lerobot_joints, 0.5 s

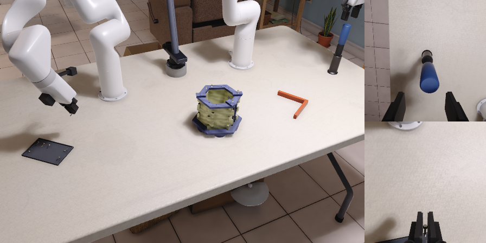R joints 31 -34 -75 141 -21 73 -155, 278 -524 893, -15 37 -92, 77 63 13, 6. L joints -5 -11 -48 116 -8 72 -44, 305 698 1045, 0 0 -100, 10 -99 0, 56. Camera 1307 -567 1572, -72 33 -62, 42 91 0
{"right_j1.pos": 30.9, "right_j2.pos": -34.1, "right_j3.pos": -74.5, "right_j4.pos": 140.7, "right_j5.pos": -21.2, "right_j6.pos": 72.9, "right_j7.pos": -154.9, "right_grip.pos": 7, "left_j1.pos": -4.8, "left_j2.pos": -11.1, "left_j3.pos": -47.7, "left_j4.pos": 115.5, "left_j5.pos": -8.4, "left_j6.pos": 71.8, "left_j7.pos": -43.5, "left_grip.pos": 63}

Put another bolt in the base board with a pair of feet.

{"right_j1.pos": 20.3, "right_j2.pos": -44.3, "right_j3.pos": -60.6, "right_j4.pos": 145.0, "right_j5.pos": -6.7, "right_j6.pos": 86.6, "right_j7.pos": -143.3, "right_grip.pos": 0, "left_j1.pos": -4.8, "left_j2.pos": -11.0, "left_j3.pos": -47.7, "left_j4.pos": 115.4, "left_j5.pos": -8.4, "left_j6.pos": 71.9, "left_j7.pos": -43.5, "left_grip.pos": 63}
